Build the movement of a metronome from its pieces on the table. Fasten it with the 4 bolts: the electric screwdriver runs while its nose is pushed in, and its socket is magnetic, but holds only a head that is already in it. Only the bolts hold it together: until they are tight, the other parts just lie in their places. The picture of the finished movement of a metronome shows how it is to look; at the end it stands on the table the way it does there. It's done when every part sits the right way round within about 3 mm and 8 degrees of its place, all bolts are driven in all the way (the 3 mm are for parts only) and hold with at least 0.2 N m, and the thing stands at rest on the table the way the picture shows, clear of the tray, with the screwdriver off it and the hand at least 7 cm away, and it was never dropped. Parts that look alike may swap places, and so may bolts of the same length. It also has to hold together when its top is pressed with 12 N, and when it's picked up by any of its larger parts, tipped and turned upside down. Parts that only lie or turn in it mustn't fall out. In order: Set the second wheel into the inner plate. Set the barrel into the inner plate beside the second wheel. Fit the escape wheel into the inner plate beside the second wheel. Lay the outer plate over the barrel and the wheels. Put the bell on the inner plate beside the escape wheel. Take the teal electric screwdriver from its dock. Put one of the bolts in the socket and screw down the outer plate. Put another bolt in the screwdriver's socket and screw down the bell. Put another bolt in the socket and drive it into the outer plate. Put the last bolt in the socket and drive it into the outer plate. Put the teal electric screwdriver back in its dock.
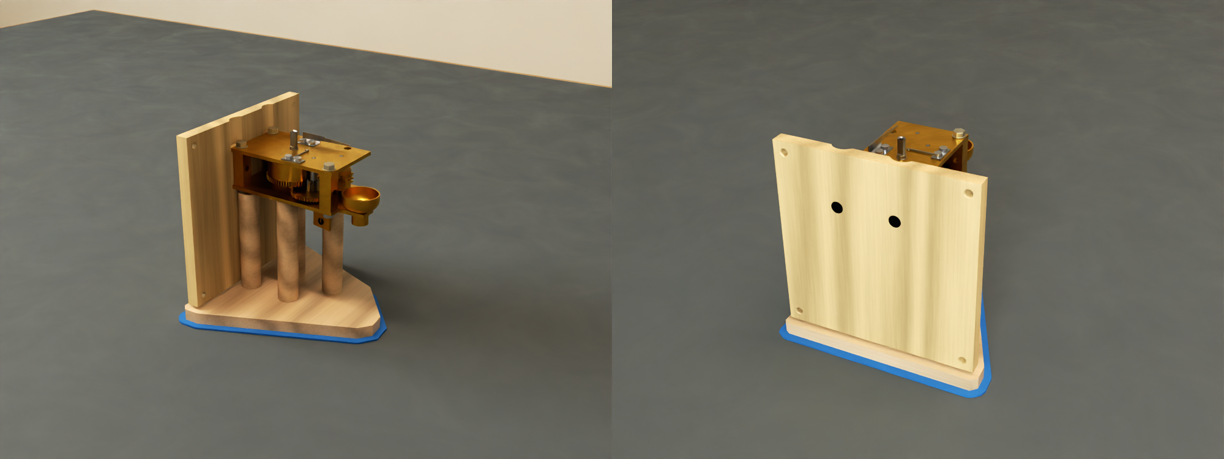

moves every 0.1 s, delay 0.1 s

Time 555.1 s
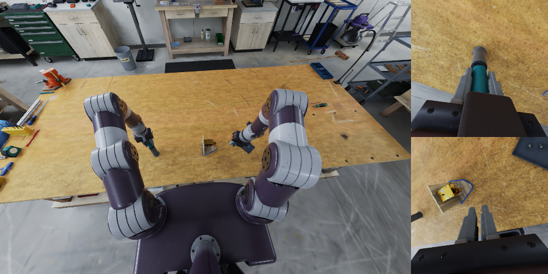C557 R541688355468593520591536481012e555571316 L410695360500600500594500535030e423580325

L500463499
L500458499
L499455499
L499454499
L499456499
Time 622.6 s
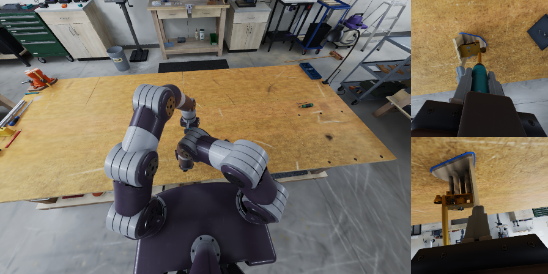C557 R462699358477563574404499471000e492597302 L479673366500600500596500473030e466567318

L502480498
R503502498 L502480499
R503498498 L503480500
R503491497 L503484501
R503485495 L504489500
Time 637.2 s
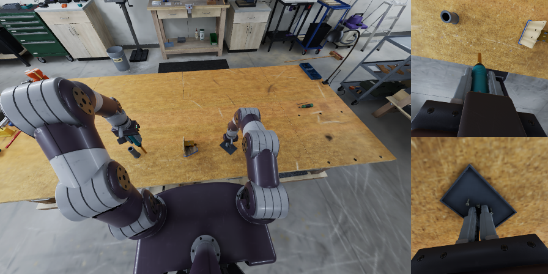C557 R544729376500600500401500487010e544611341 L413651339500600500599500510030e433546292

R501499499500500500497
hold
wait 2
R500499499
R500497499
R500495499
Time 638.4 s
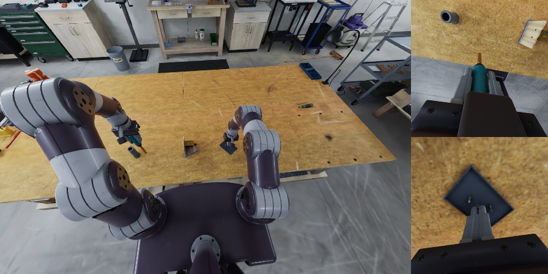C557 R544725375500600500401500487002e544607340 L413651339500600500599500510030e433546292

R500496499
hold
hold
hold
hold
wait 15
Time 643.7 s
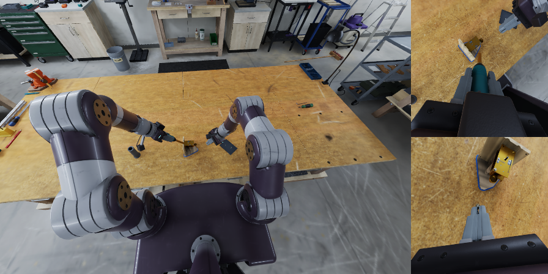C557 R502700364451587506453467582002e535587330 L455656348543586526568488427029e440552291

R475485491485515511500 L526507503507512494500
R482489493489510508500 L520508503505508496500
R489493495493505505500 L513508502503504498500
R495497497497502503500 L508506501
L505503500
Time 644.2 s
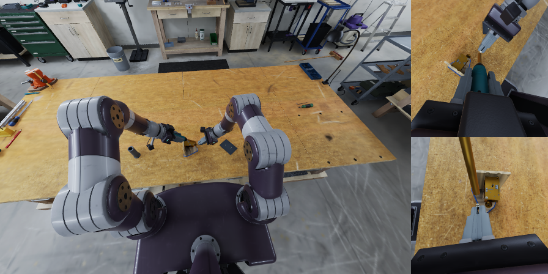C557 R491693360438578501479482596002e532586330 L467661350555579526551492414029e442558296

hold
R501498499
hold
hold
hold
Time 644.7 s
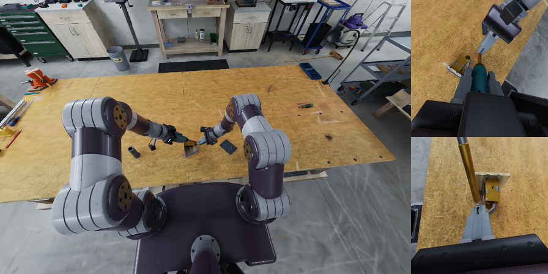C557 R490693360437577501479482596002e532586330 L468662350555579526551492414029e442559296

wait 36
L501500498
L503502498
L504503499
L503502500
L502501500
L502501499
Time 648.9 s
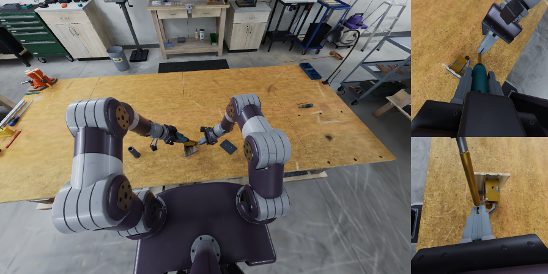C557 R490693360437577501479482596002e532586330 L470664350555579526551492414029e443560297

L501501499501500499500
L501500499
L501499499
L501498499
L501499499500500500500
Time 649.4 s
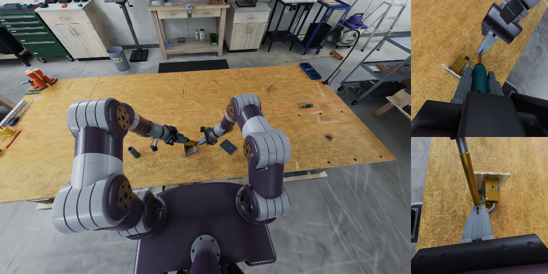C557 R490693360437578501479482596002e532586330 L470664350556579526551493414029e443560297

L501499499500500501500
L501500499499500500500
L500499499499501499500
hold
L501499499501500498500
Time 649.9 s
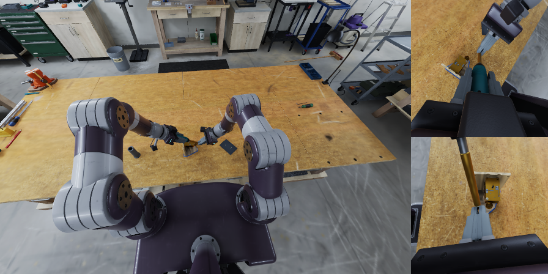C557 R490693360437578501479482596002e532586330 L470664350556579525550492414029e443560298

L502499499501499499500
L502499499501499500500
L501499499495492498500
L500499499486481494500
L500499500481474491500
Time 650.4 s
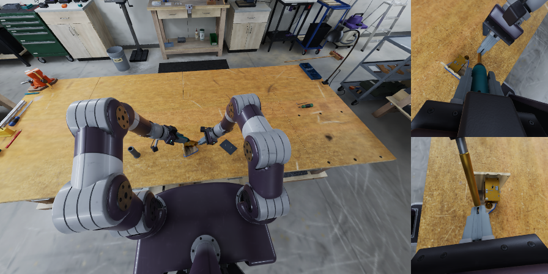C557 R490693360437578501479482596002e532586330 L470664350555579526557487419029e443560297

L500500500480472490500
L500500499480472489500
L501499499480472489500
L501499499481471490500
L501499499481471491500
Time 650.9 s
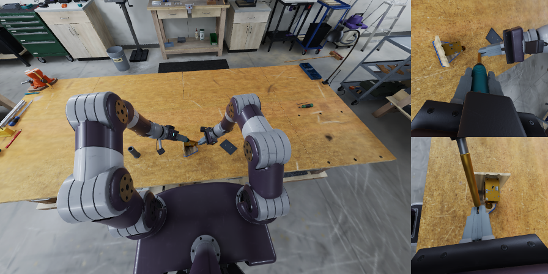C557 R490693360437578501479482596002e532586330 L470664350556579526582453467029e442559300

L500498499480472491500
L499499499481472491500
hold
L500500499500500499500
L501499500507510503500
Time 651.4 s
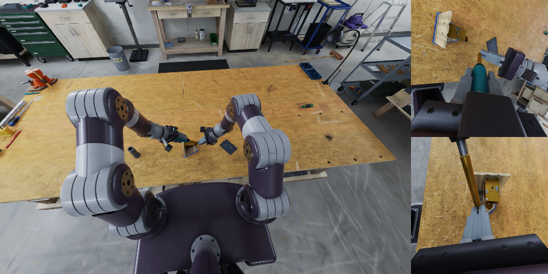C557 R490693360437577501479482596002e532586330 L470664350556579526578440516029e442558302

L501499499508512504500
L501499499506509503500
L501500499
hold
hold
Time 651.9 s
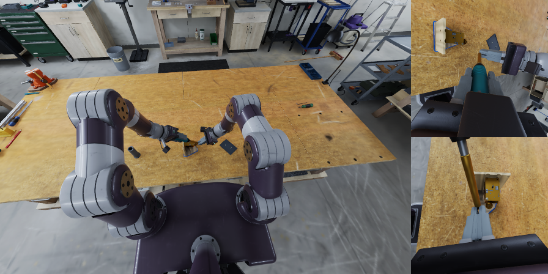C557 R490693360437578501479482596002e532586330 L470665351556579526582442499029e442558302

hold
Le503510486
hold
R500498498500500500514
hold
hold
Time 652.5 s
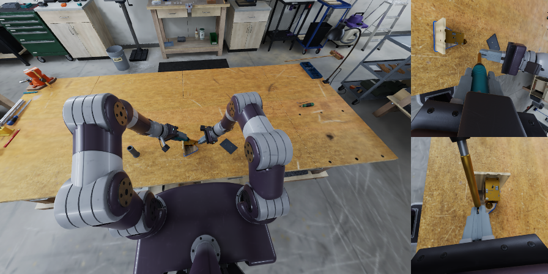C557 R490690360437578501480482596006e532583330 L470662351556579526582442499029e442558298

R500500500
hold
hold
hold
R501500500
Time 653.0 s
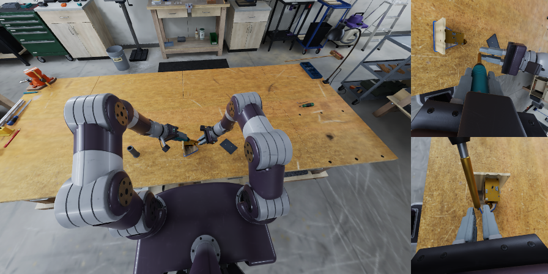C557 R490691360437578501479483596016e532584329 L470662351556579526582442499029e443558298

R502502501
R504504502
R505506501
R505506501
R505505500
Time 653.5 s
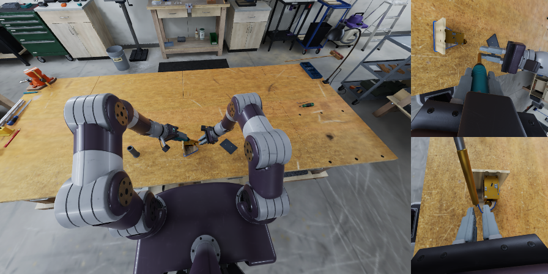C557 R491692361437578501480483596016e533585330 L470662351556579526582442499029e443558298

R503503500
hold
hold
R501499499
hold
hold
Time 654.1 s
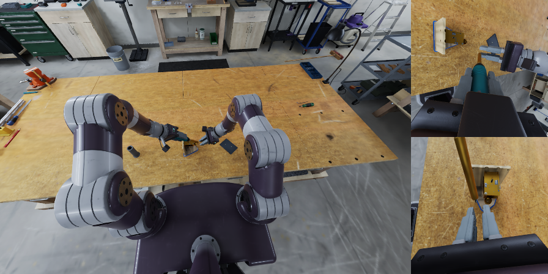C557 R493694361437578501479483596016e534587331 L470662351556579526582442499029e443558298

hold
hold
hold
hold
R500499499
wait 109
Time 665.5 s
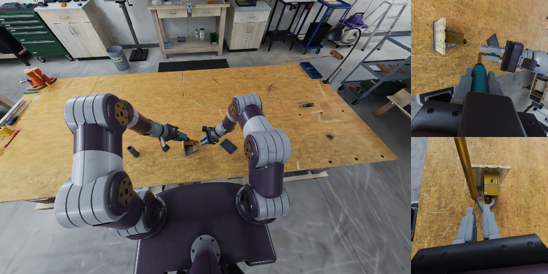C557 R493694361437578501479483596016e534587331 L470662351556579526582442499029e443558298

hold
hold
hold
hold
hold
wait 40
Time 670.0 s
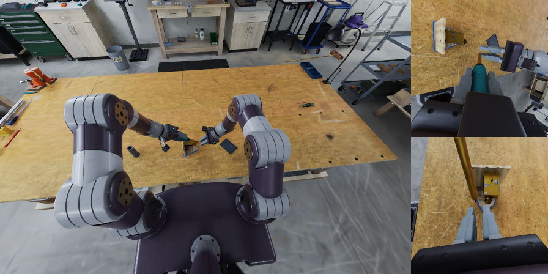C557 R493694361437578501479483596016e534587331 L470662351556579526582442499029e443558298

hold
hold
hold
hold
hold
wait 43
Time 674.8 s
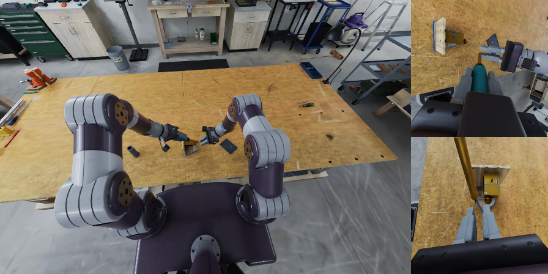C557 R493694361437578501479483596016e534587331 L470662351556579526582442499029e443558298

hold
hold
hold
hold
hold
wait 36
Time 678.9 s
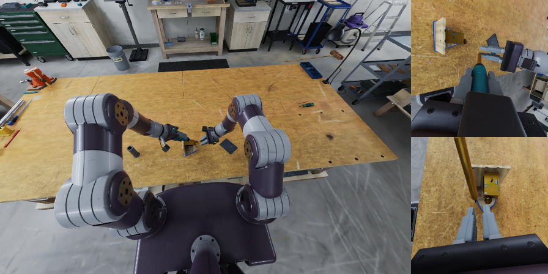C557 R493694361437578501479483596016e534587331 L470662351556579526582442499029e443558298

hold
hold
hold
hold
hold
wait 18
